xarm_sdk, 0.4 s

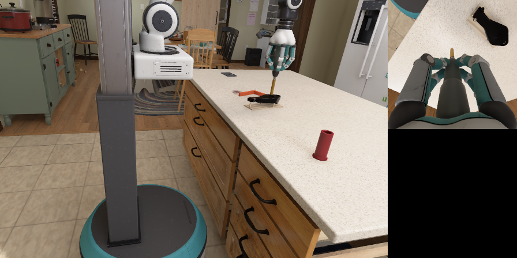R 553 -3 994, 0 -1 -100, 99 -11 1, 23, tips 0 -23 146, 22 -7 146, 11 15 146, -10 14 145, -18 -6 146. Base. Camera -54 -981 1184, 24 88 -41, 97 -23 6
arm.set_servo_cartesian([553.0, -3.3, 994.3, 179.7, 0.6, 83.9])
arm.set_gripper_position(125)
arm.move_thumb(0.0, -22.8, 146.0)
arm.move_index(21.5, -6.9, 146.0)
arm.move_middle(11.1, 15.4, 145.9)
arm.move_ring(-9.8, 13.9, 145.4)
arm.move_little(-18.0, -6.0, 145.6)
base.move(0.0, 0.0, 0.0)

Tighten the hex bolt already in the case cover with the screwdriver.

arm.set_servo_cartesian([550.2, 94.1, 991.5, 179.6, 0.1, 76.4])
arm.set_gripper_position(104)
arm.move_thumb(0.0, 8.2, 124.7)
arm.move_index(-19.4, 5.5, 111.9)
arm.move_middle(-8.3, -21.4, 111.9)
arm.move_ring(11.7, -18.0, 111.9)
arm.move_little(21.9, 3.2, 110.7)
base.move(0.0, 0.1, 0.0)
